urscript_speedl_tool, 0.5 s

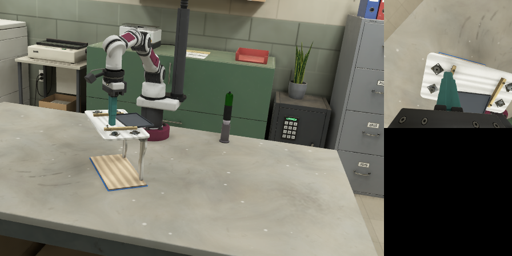R -224 443 1314, 0 100 2, -58 -2 82, 0. Camera 669, 3 32 95, 100 -9 0

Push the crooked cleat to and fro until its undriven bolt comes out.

speedl(in_tool([0.007, -0.006, 0.025, -0.01, 0.00, -0.03]), a=5)
rq_move(253)
